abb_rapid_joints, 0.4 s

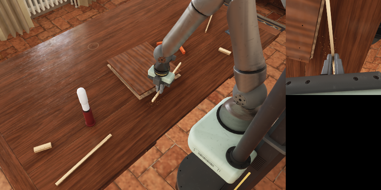R joints 4 22 25 134 -20 27 111, 377 114 92, 0 1 -100, -96 -28 -1, 6. Torso joints 488. Base. Camera -122 673 963, 47 -43 -77, -67 -74 0
MoveAbsJ [4.2,21.6,25.3,134.4,-19.9,27.1,110.9], vmax, fine, tool0;
g_MoveTo 5.5;
Set_torso [488.3];
Set_base [0.0,0.0,0.0];

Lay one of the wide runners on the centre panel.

MoveAbsJ [13.6,24.0,28.9,129.9,-22.5,31.1,89.4], vmax, fine, tool0;
g_MoveTo 0.0;
